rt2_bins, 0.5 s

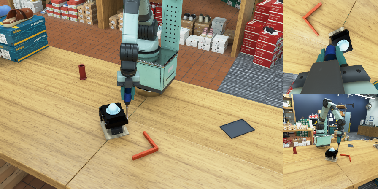R 421 102 233, 0 -7 -100, 57 -82 6, 33. Camera 1320 670 973, -72 -40 -57, -48 88 0

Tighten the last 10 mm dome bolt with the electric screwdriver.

0 127 114 163 131 130 117 254
